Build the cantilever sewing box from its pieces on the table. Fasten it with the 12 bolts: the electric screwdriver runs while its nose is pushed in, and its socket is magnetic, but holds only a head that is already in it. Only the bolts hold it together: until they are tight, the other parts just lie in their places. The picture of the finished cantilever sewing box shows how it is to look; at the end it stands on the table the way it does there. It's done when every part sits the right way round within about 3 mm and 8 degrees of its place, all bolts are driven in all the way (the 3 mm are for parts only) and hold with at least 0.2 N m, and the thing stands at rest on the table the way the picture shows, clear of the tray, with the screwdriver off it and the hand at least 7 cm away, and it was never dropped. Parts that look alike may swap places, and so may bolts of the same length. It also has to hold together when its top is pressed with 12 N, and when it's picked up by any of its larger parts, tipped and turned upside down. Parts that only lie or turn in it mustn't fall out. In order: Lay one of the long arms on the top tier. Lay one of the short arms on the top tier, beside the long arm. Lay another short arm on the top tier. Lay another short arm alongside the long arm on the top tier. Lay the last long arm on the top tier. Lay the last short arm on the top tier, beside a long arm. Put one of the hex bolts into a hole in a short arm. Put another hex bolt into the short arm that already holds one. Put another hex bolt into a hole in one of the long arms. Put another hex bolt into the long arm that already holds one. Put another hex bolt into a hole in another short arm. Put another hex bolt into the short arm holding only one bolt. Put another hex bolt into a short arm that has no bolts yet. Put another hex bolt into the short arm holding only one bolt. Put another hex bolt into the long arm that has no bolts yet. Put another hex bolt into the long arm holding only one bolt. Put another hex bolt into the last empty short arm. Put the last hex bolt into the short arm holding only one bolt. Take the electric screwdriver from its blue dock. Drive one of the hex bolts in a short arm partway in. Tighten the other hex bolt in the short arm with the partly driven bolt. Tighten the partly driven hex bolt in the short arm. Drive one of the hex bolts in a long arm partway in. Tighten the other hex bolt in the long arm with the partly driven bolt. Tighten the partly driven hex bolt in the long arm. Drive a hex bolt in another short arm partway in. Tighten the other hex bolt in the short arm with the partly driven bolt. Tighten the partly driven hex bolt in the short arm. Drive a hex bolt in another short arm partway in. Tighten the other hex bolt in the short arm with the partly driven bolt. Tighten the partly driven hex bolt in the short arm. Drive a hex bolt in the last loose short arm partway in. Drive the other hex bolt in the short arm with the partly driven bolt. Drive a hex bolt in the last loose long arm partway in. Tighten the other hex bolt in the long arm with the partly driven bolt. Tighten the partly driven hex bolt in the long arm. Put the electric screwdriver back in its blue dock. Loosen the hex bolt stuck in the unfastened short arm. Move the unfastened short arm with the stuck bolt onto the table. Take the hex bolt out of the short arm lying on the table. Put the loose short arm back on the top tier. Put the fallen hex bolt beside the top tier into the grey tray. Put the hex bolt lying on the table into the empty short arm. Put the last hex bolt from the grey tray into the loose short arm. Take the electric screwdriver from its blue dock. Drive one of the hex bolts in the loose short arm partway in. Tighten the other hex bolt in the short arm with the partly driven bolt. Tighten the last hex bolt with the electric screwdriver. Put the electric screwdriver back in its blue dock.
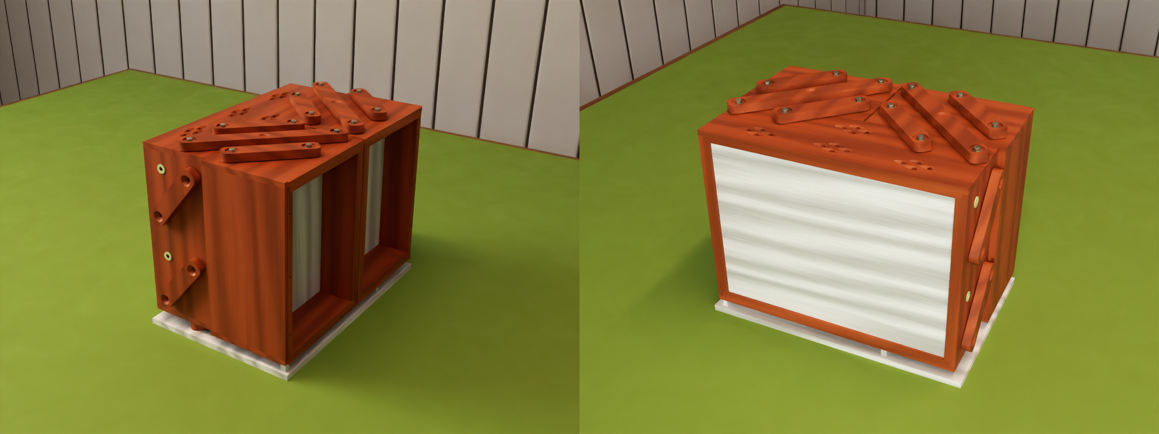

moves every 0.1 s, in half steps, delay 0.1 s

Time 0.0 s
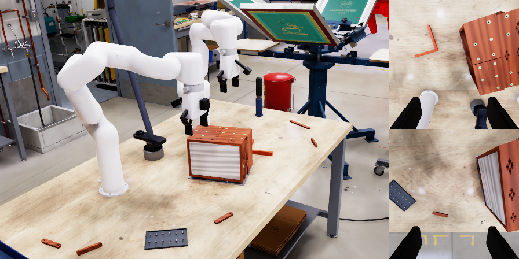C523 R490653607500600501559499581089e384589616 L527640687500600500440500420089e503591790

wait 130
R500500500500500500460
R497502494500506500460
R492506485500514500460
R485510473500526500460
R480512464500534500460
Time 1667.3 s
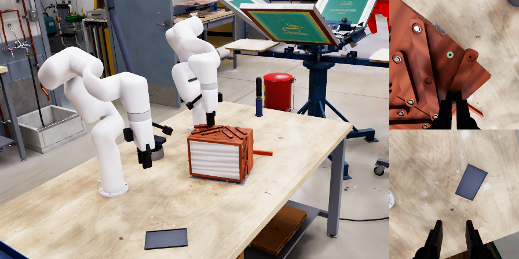C523 R446658557500600499544499410034e369591631 L504673677500600499469501595006e472590776

L500498498498508500500
L500498500498520500500
L500498500500528500500
L502498498500532500500
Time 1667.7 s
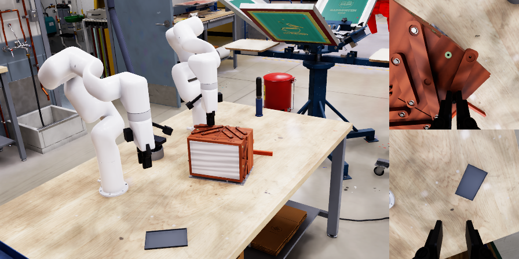C523 R446658557500600499544499410034e369591631 L504673677499600499475501597006e472590776

L502498498500534500500
L500498498498534500500
L500498498498524500500
hold
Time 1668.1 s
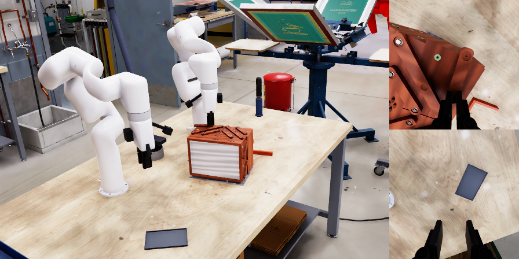C523 R446658557500600499544499410034e369591631 L505673677499600499498501600006e474590776

L502498498500502500500
hold
hold
hold
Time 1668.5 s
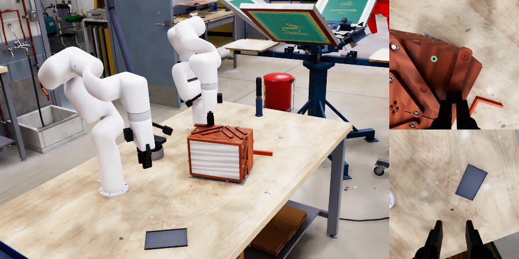C523 R446658557500600499544499410034e369591631 L505673677499600499503501600006e474590776

hold
hold
hold
hold
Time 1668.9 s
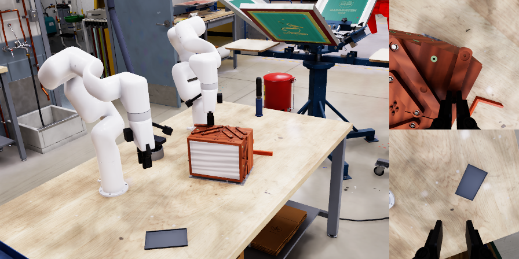C523 R446658557500600499544499410034e369591631 L505673677499600499503501600006e474590776

hold
hold
hold
hold
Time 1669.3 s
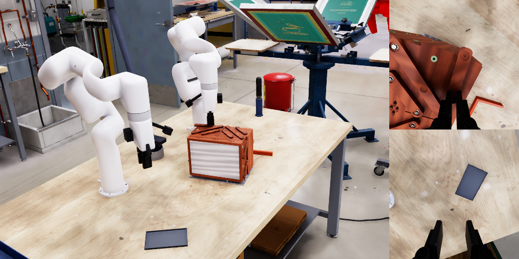C523 R446658557500600499544499410034e369591631 L505673677499600499503501600006e474590776

hold
hold
hold
hold
